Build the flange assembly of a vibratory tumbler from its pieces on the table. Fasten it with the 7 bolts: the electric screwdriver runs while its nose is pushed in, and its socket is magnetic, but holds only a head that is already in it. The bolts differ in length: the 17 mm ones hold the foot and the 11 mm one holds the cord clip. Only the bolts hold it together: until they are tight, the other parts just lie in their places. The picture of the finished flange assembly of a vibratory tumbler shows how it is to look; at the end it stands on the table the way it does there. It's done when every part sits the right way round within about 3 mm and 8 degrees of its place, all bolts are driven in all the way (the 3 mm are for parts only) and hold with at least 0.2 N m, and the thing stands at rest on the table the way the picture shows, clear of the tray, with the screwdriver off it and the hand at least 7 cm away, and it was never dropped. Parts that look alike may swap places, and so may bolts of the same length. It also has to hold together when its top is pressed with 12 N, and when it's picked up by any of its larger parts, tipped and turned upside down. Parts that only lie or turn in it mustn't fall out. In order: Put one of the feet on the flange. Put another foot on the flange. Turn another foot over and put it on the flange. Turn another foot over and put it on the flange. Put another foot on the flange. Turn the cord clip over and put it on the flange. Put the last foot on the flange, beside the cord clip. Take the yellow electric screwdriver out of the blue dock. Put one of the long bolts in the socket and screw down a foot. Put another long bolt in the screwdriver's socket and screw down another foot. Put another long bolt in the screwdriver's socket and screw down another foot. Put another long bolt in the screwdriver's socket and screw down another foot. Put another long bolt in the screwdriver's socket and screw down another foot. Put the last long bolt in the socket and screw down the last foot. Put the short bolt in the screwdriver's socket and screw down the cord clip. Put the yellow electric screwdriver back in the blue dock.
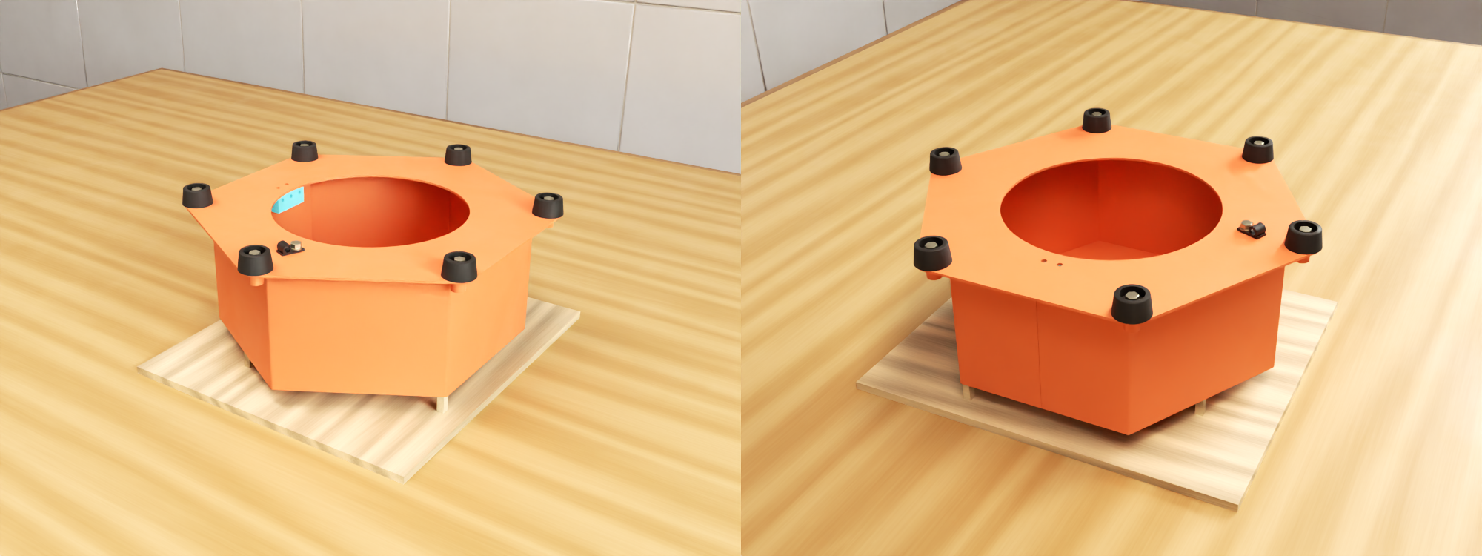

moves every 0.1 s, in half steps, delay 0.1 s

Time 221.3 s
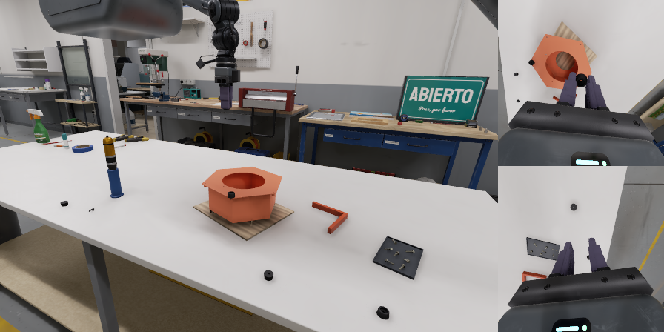C520 R622561344500600501478500402030e560452352 L485528481498600501524500597021e438429527

B533483486
B524487490
B515493494
hold
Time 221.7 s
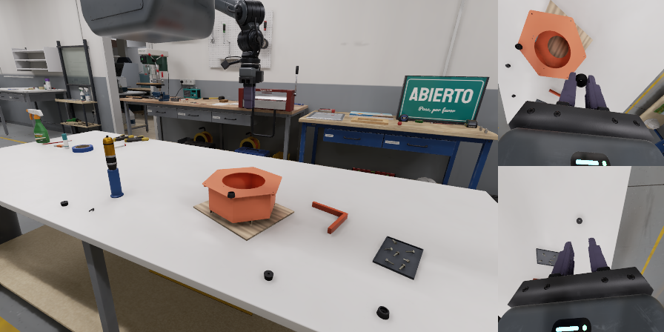C520 R634561344500600501473500404030e572452355 L503528487498600501529500596021e458429535

hold
hold
hold
hold
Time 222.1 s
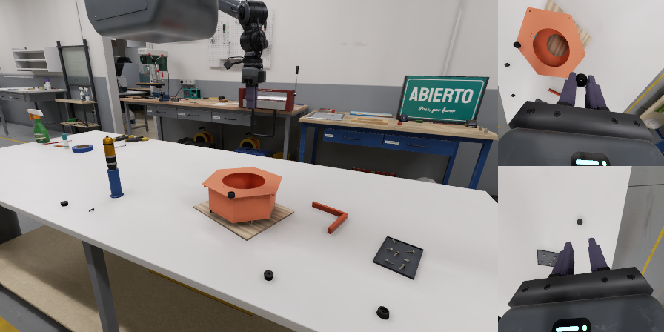C520 R634561343499600500473500404030e573452355 L504529487498600501529500596021e459429535

hold
hold
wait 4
R500502500 L500502500
R500512500 L500512500
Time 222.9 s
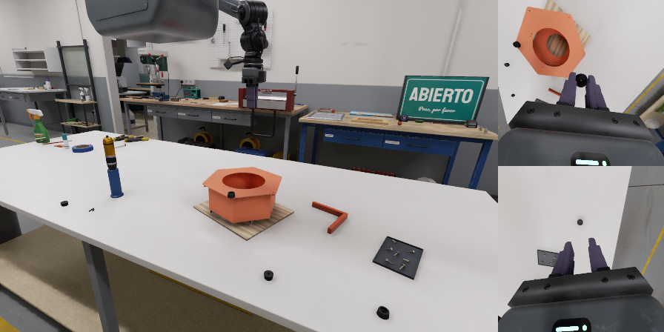C520 R634561344499600501473500404030e573452355 L504529487498600501529500596021e459429536

R500524500e500524500 L500524500e500524500
R500536500e499538496 L500536500
R499546499e497548494 L499544499e497548500
R500552500e499554496 L500552500e497552500
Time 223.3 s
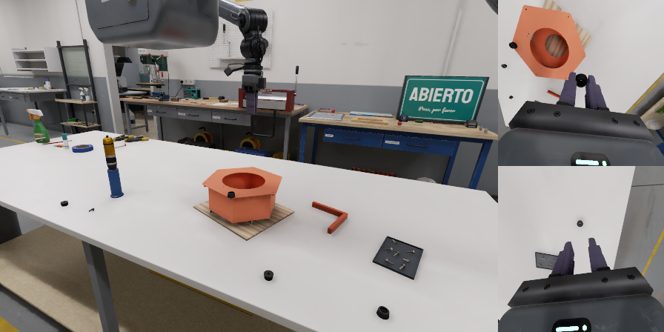C520 R634566344499600500473500404030e573457355 L504534487498600501529500596021e460434536

R499560499e500560497 L500560500e499560499
R500564500e500564497 L500566500e499566499
R500568500e502566496 L500568500e497568500
R501568501e502566493 L500566500e496568498
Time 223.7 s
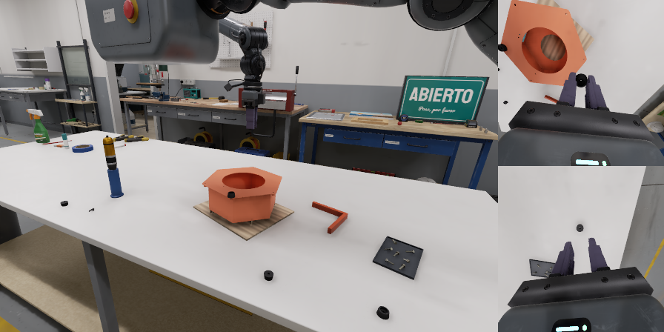C520 R634581344500600501473500404030e573470356 L504549487498600501529500596021e460447536

R503566500e502564490 L500564500e494566497
R501560499e502558487 L501560501e494560497
R503552500e502550484 L500554500e494552497
R503544500e503542483 L500544500e493544496
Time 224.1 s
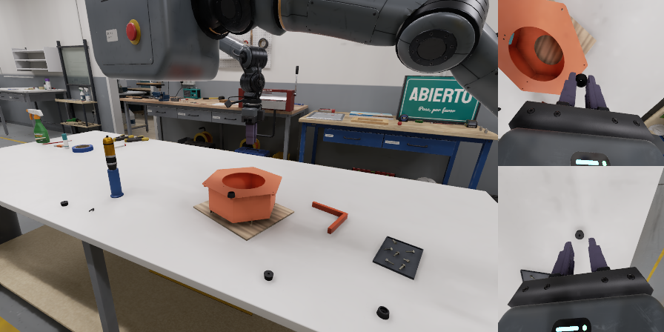C520 R634595343500600501473501404030e572485357 L504563487498600500529500596021e460462536

R501536501e503532483 L500532500e493534496
R503522500e503520483 L500520500
R503510500e502508484 Le494508497
Re502500487 L500502500
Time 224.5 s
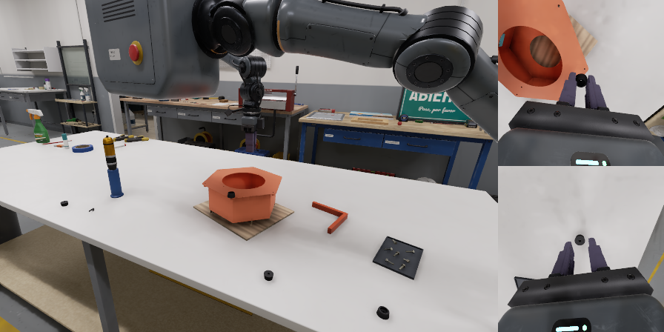C520 R634601344500600500473500404030e573492356 L504569487498600501529500596021e460470536

Le497498497
R499496499
hold
hold
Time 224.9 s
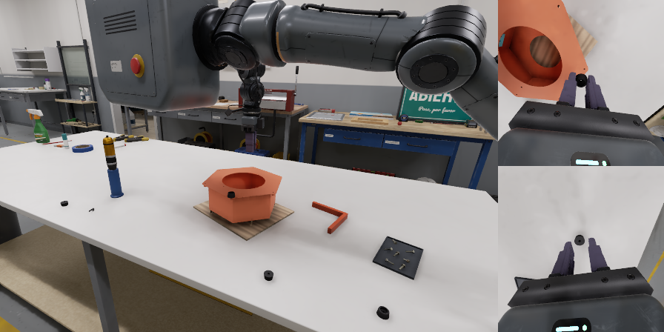C520 R634601343500600500473500404030e573493355 L504569487498600501529500596021e459470536

hold
hold
hold
hold
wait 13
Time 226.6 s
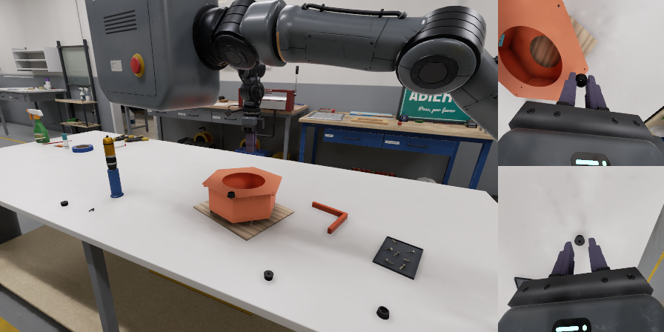C520 R634601343499600500473500404030e573493355 L504569487498600501529500596021e459470536

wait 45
R499494501500498500508 L503502500500494500500
R497484503500496500500 L507508502500484500500
R496482504500496500500 L511516503500474500500
R496490504501496501500 L514522506500462500500
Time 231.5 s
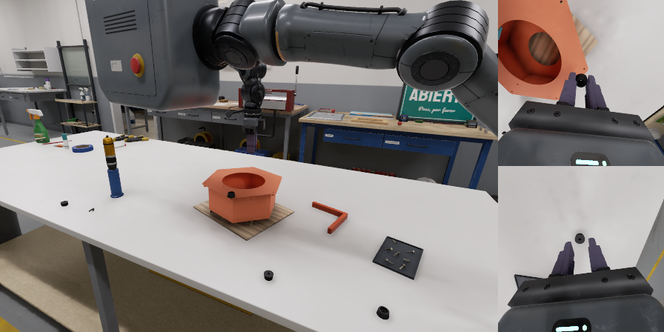C520 R634599344499600500475500403030e572491354 L505570487498600500521500598021e460471535

R497504503501496501500 L513526507500460500500
R499512501 L510528507500466500500
R499512501 L507528504500476500500
L503524500
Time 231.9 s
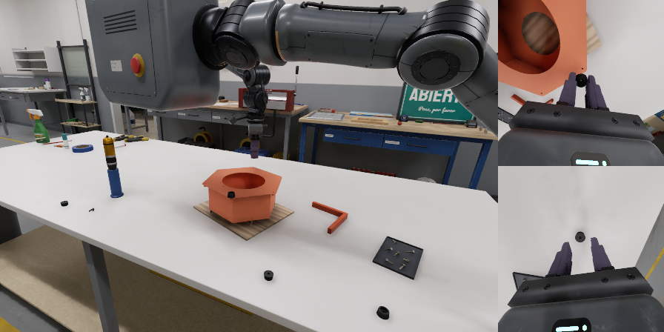C520 R633600344499600501477501403038e572491354 L508576488498600500494500600021e461477535

L503516500499498499500
L500508500
R500500500 L499502501500500500500
hold
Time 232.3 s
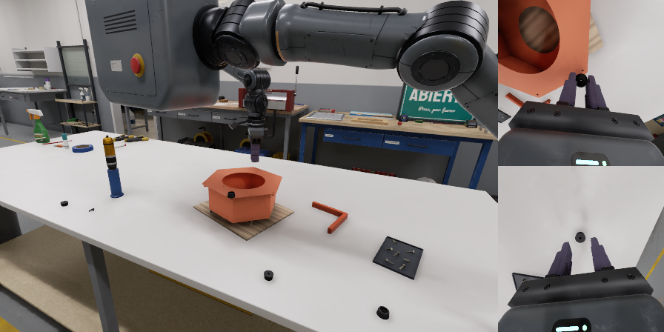C520 R633601344499600501477501403038e572491354 L509579488498600499491501600021e461480535

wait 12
R500502500
R500514500 L497510500
R499526501 L494522503e500508500
R498532504e505516514 L493526504
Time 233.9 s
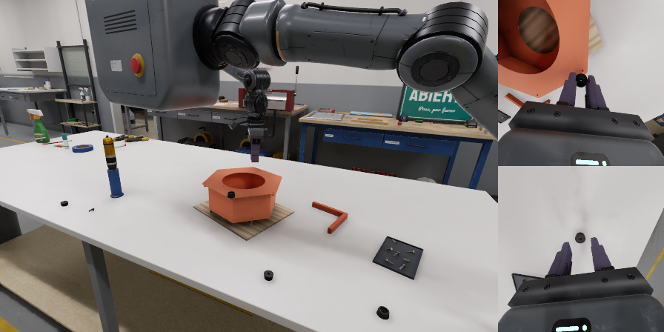C520 R633602344499600501477501403038e572492354 L508580488498600499491501600021e461480535

R500532503 L494524503
R504524502 L499518501
R500520500 L500510500
R499516499 L500506500
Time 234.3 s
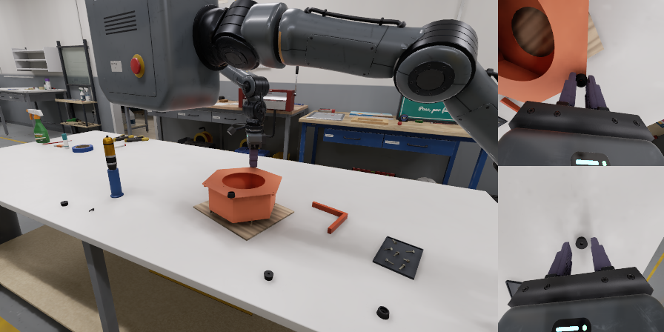C520 R633608345499600501477501403038e574496358 L507585489498600499491501600021e461483535

R499514499 L500506500
R501508499 L500504500
L500502500
R500500500
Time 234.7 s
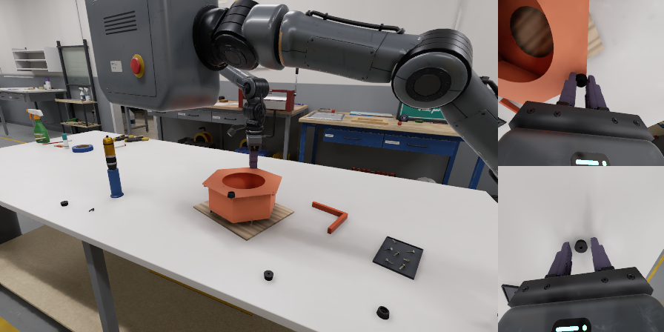C520 R633611345499600501477501403038e574499359 L507586489498600499491501600021e461483535

R500500500500500500476
hold
R500500500
hold
hold
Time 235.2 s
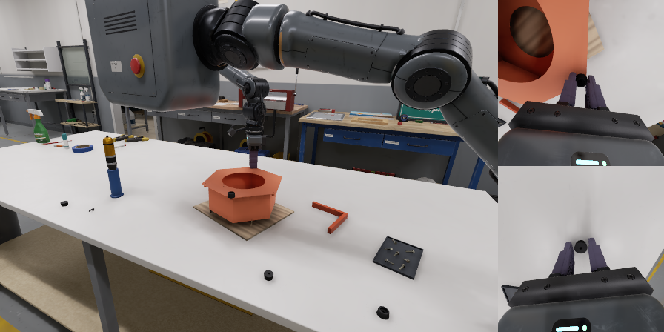C520 R633611345499600501477501403023e574499359 L507586489498600499491501600021e461483535

hold
L500502500500500500515
L500502500500500500509
hold
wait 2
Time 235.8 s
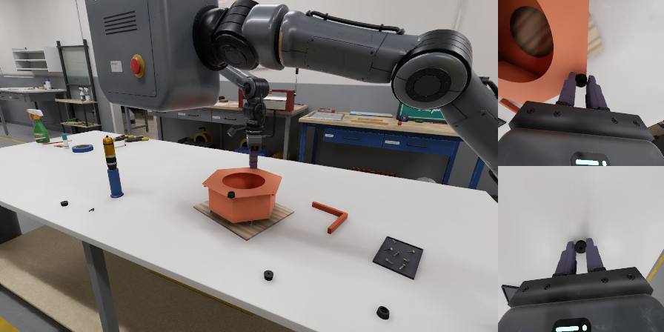C520 R633611345499600501477501403022e574499359 L507586489498600499491501600030e461483535

hold
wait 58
R500494500 L500494500
R500476500 L500476500
R494460511503506503500 L511464495493496496505
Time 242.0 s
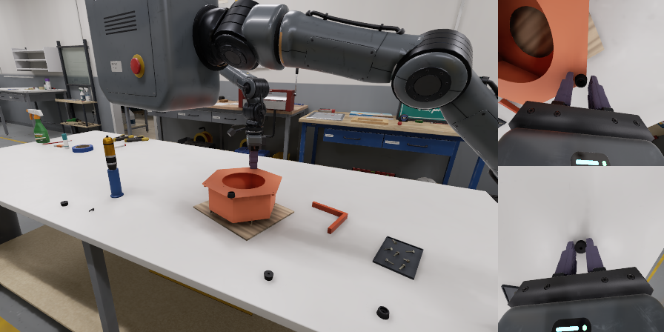C520 R633611345499600501477501403022e574498359 L507586489498600499491501600030e461483535

R478454540512522510500 L536462482474486484500
R462456570519538517500 L559466472457480475500
R450464586522548526500 L572472465447476470500e437548547
R445468593525554532500e495486491 L579478458441474467505
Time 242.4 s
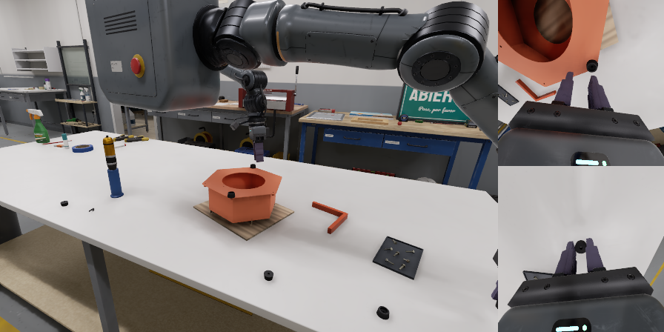C520 R629601353493599509462506408022e572491353 L515578485510598482484520597030e454484541

R445464593523554536500 L579478458438474470497
R447462592519552537500 L582474464436476473500
R447466595519550540500 L579476464434478474500
R445464596516550543500 L577470465433480476507
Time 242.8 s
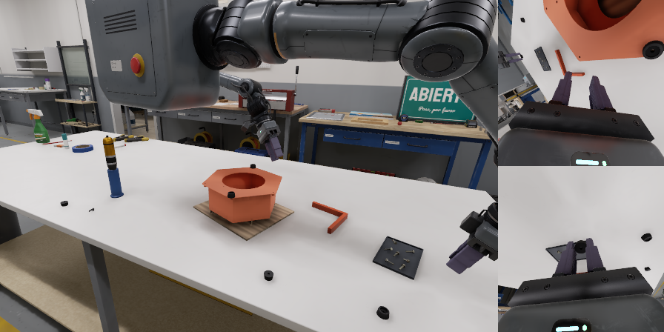C520 R621594370479594528431507428022e571488351 L530573478533580450476558578035e443500547

R445462599514548547500 L577472468430484478500
R447462601513544548500 L576472472431486480500
R445464599510542551500 L571472473434490480500
R445464596507540554500 L564474472441494484500
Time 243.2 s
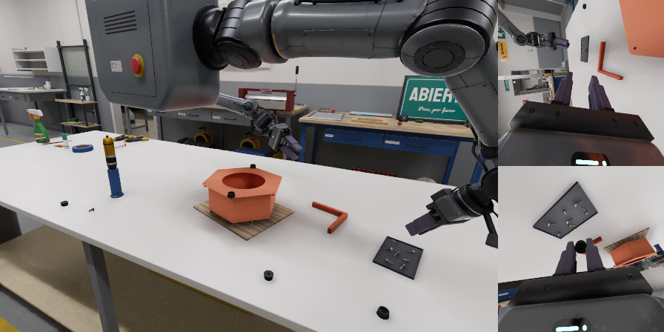C520 R609586392463578551409483461022e570486349 L549565470553534422482594529032e440521540

R447462592506538555500 L553482469456496489500
R451462591507536557500 L542488468473496492500
R450464589504532560500 L526496475489498497500
R447462589503528561500 L513500485
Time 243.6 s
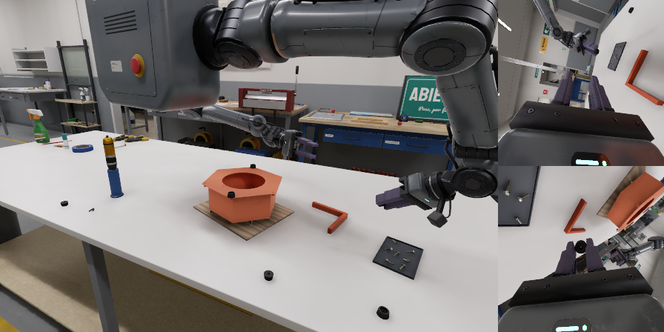C520 R600580409454561564414452483022e569486349 L560561465557504418490599498032e447533527

R447462592501526562500 L506500494
R445460591501522565500
R447460589501518565500
R445458588500514564500
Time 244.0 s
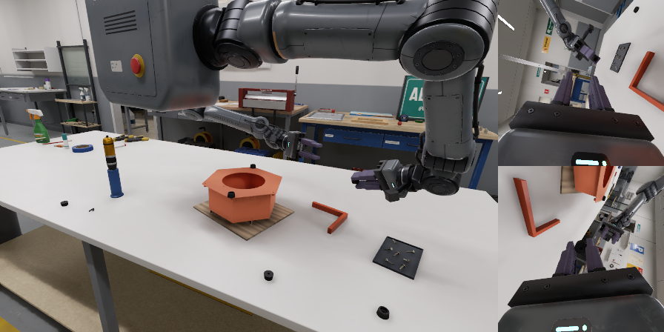C520 R589574428446537575442418498022e570488350 L562561463557501418490599495032e448533525

R447460584500510564500
R451464574499508559500
R457472563499504548500
R469482549499502531500
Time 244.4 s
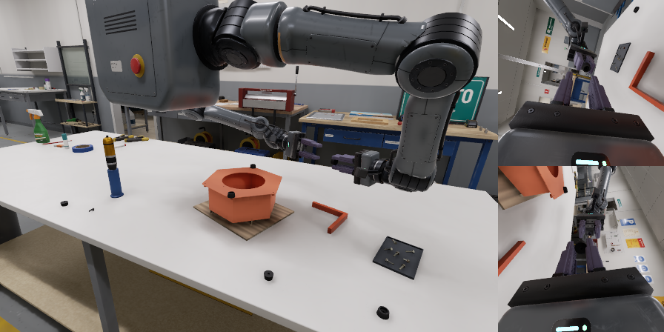C520 R577567448442508581491400503022e574495358 L562561463557501418490599495032e448533525

R479492533501500516500
R487498521
hold
hold
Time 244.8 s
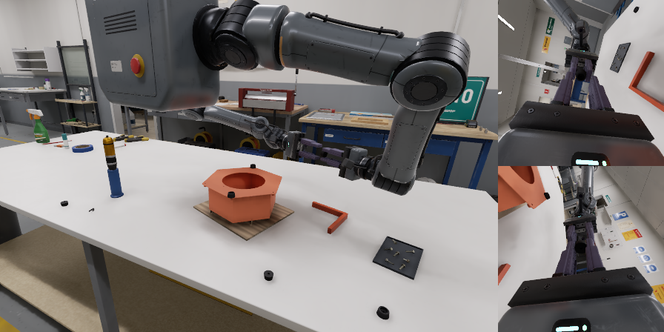C520 R571565456442499581506400503022e575500362 L562561463557501418490599495032e448533525

hold
R500500500
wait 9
L503500497
L510500490
